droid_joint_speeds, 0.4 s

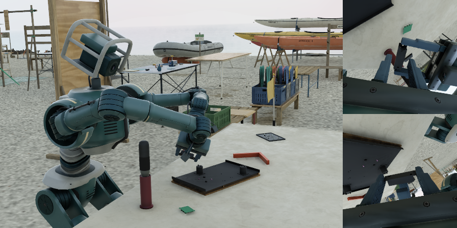R joints 113 20 -126 80 -11 73 103, 425 -10 907, -51 55 -67, -86 -39 33, 62. L joints 90 47 -86 116 -74 47 97, 419 15 921, 9 -74 -67, 51 -55 67, 33. Torso joints 265. Base. Camera 1066 -1399 1379, -44 87 -20, 90 45 -3

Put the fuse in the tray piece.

[0.00, 0.00, 0.00, 0.00, 0.00, 0.00, 0.00, 0.53, -0.03, -0.07, -0.03, -0.03, -0.07, -0.05, 0.04, 0.70, 0.001, 0.000, 0.000, 0.000]
